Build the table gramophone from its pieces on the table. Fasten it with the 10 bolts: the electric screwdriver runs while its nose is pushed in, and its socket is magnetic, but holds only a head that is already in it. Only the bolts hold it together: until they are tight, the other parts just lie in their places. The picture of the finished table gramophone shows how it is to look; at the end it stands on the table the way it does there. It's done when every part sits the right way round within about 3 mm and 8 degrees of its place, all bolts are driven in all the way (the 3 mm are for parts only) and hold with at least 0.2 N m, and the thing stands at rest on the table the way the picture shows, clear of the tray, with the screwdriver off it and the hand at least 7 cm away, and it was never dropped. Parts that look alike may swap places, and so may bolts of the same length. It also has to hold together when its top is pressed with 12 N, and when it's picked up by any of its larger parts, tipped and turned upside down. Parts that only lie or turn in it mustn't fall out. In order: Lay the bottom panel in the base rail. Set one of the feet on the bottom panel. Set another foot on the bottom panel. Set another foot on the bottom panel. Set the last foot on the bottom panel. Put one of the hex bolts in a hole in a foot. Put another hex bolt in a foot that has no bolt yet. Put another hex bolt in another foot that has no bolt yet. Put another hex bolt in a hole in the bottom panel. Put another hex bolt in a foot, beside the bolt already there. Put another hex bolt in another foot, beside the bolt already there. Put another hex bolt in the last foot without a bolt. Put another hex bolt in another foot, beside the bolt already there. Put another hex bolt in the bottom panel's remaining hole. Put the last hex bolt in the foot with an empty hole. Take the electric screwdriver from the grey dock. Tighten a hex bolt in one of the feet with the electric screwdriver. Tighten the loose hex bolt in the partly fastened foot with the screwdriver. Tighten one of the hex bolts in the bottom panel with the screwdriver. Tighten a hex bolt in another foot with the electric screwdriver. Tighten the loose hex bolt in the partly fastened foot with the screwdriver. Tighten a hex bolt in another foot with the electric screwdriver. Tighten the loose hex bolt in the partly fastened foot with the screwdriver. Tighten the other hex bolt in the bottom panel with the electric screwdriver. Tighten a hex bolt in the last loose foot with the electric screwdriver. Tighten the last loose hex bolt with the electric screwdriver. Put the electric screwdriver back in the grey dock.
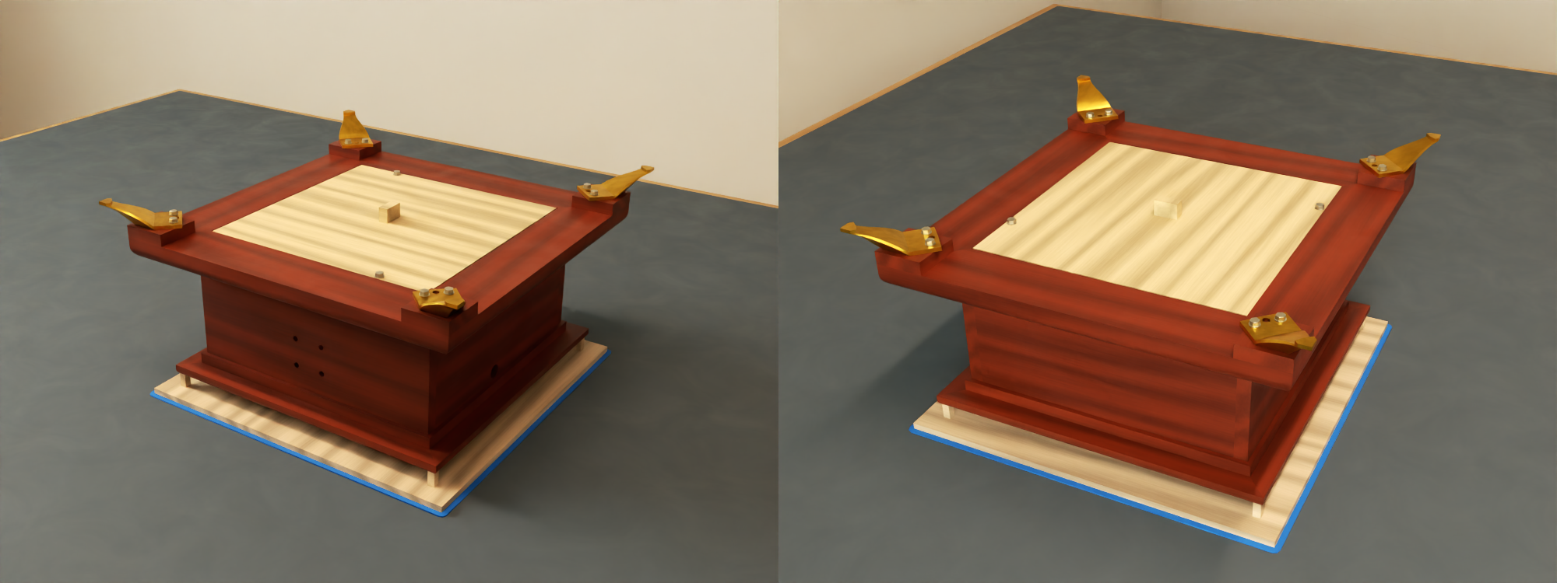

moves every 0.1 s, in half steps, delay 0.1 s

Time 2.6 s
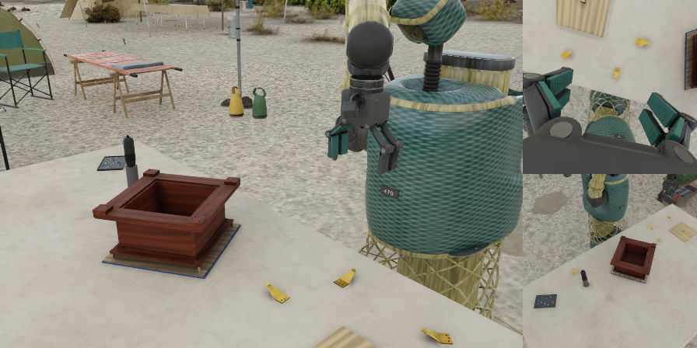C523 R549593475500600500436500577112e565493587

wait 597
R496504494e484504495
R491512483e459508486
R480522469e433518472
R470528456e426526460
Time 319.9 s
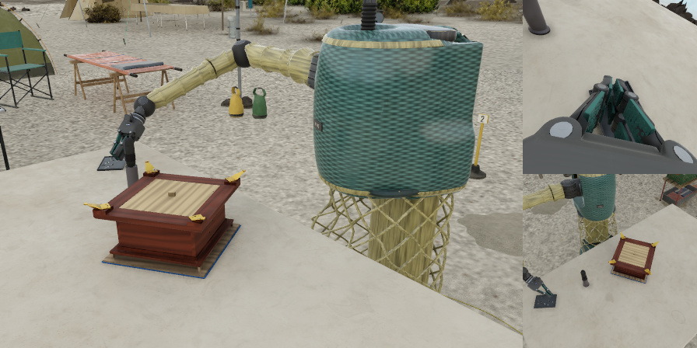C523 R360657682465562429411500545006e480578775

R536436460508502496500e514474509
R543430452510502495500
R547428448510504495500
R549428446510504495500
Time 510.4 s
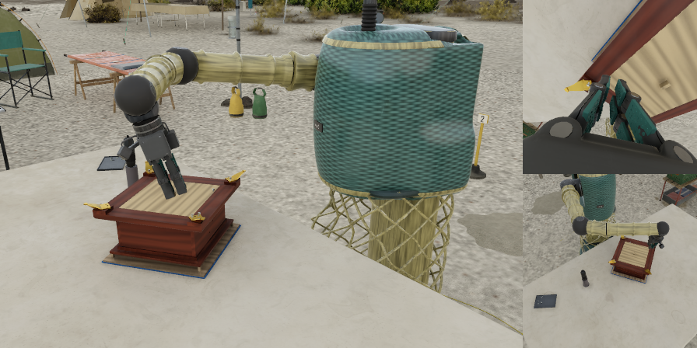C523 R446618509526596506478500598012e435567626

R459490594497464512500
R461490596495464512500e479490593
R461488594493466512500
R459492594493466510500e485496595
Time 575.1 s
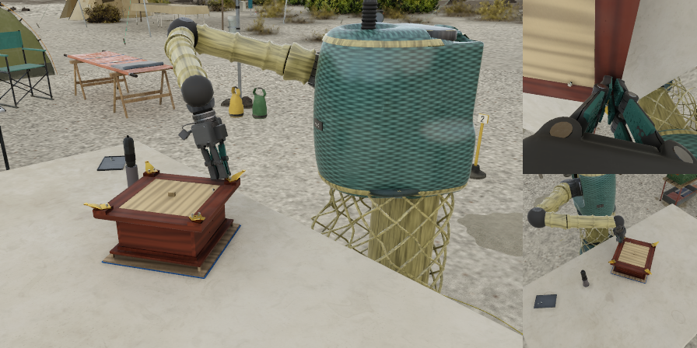C523 R469631560523596485543503590006e431550684

hold
hold
hold
hold
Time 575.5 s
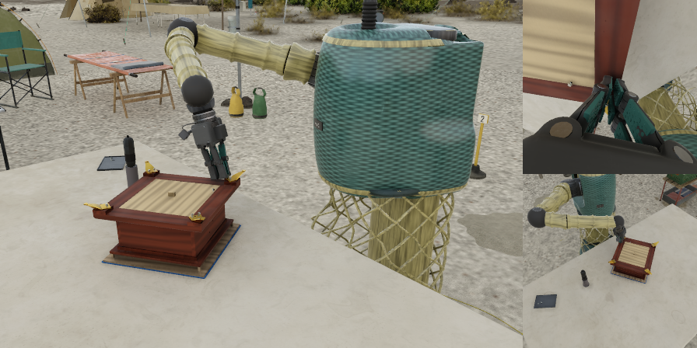C523 R469631560523596485543503590006e431550684

hold
hold
hold
hold
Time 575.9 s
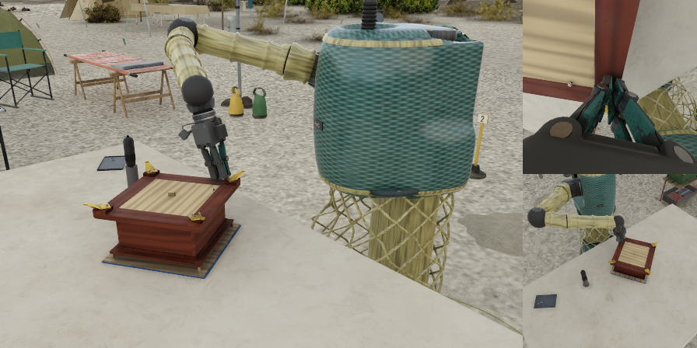C523 R469631560523596485543503590006e431550684

hold
hold
hold
hold
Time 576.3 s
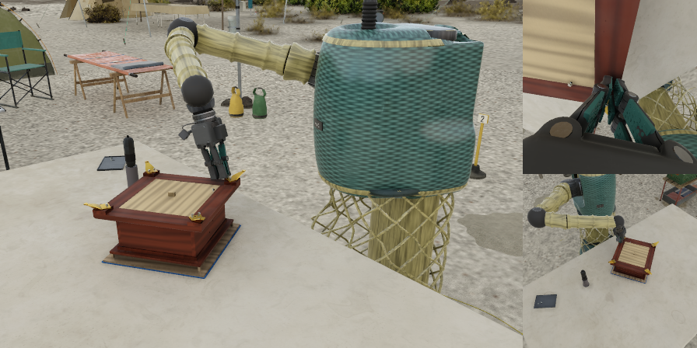C523 R469631560523596485543503590006e431550684

hold
hold
hold
hold
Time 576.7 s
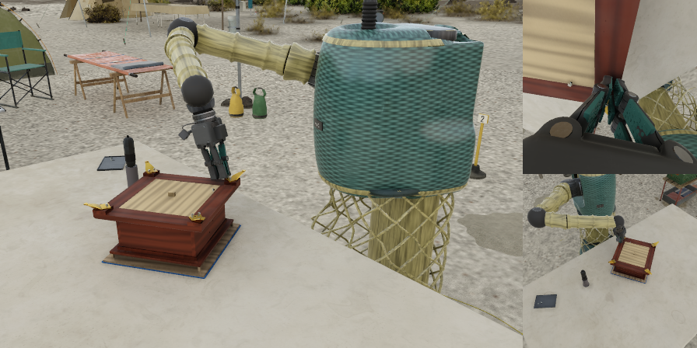C523 R469631560523596485543503590006e431550684

hold
hold
hold
hold
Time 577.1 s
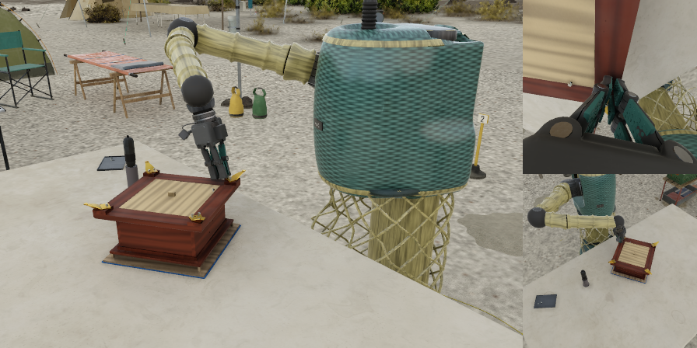C523 R469631560523596485543503590006e431550684

hold
hold
hold
hold
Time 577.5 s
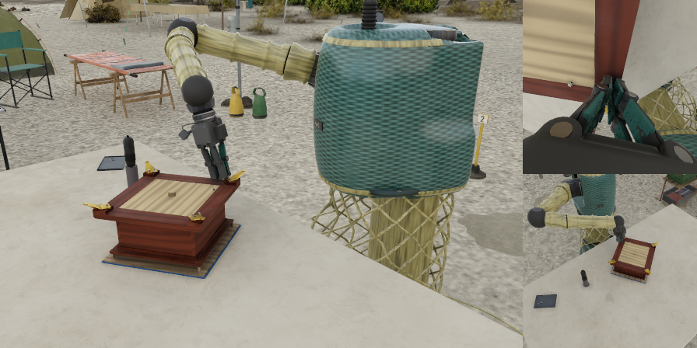C523 R469631560523596485543503590006e431550684

hold
hold
hold
hold
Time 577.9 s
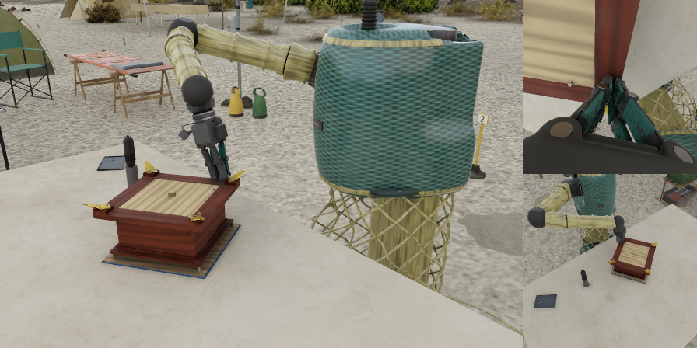C523 R469631560523596485543503590006e431550684

hold
hold
hold
hold
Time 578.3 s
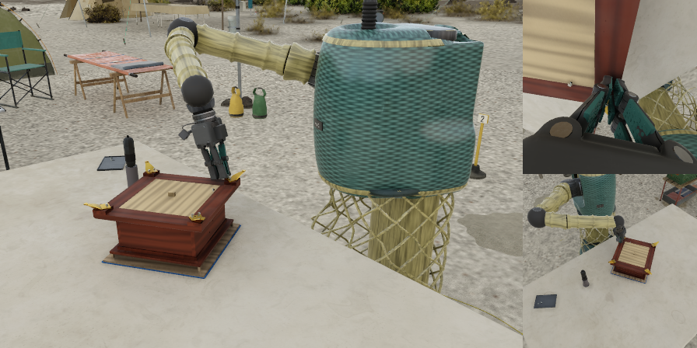C523 R469631560523596485543503590006e431550684

hold
hold
hold
hold
hold
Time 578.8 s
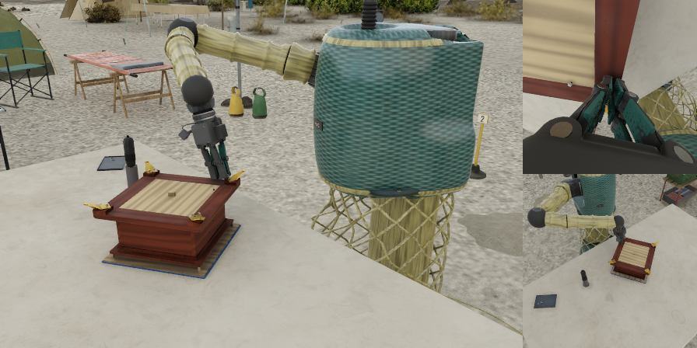C523 R469631560523596485543503590006e431550684

hold
hold
hold
hold
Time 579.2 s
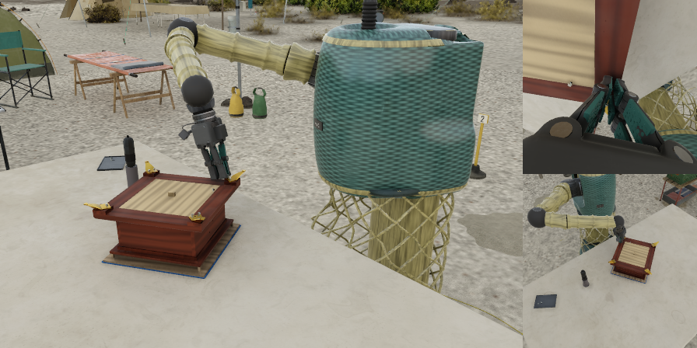C523 R469631560523596485543503590006e431550684

R500500500500500500514
R500500500500500500506
hold
hold
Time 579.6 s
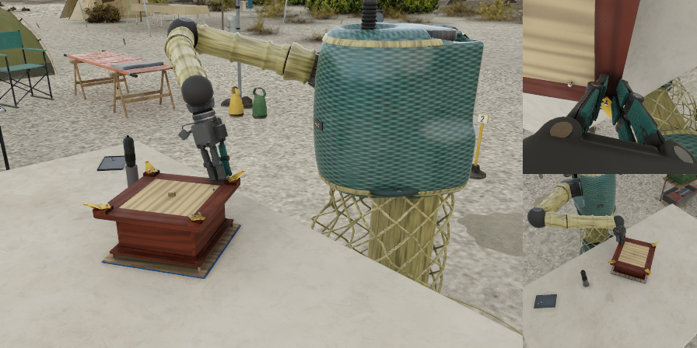C523 R469631561523596485543503590011e431550684

hold
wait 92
R500496500
R500482500e502498504
R498468504500502500500
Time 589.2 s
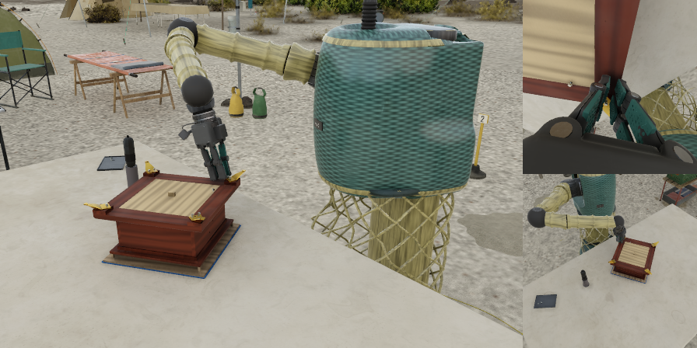C523 R469630561523596485543503590012e431549684

R491456514502504502500
R481450525504506504500e512470531
R466456540504510506500
R451468556506516508500e517476563
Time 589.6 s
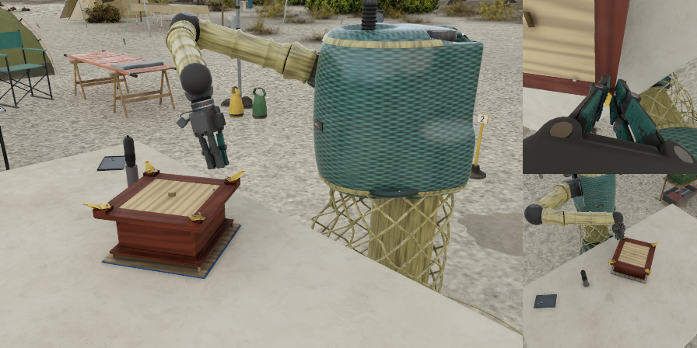C523 R467622563521597486545503589012e433545688

R442478569507518510500
R438486577507520510500e522480575
R434488579509520513500e524488575
R432492579509520513500
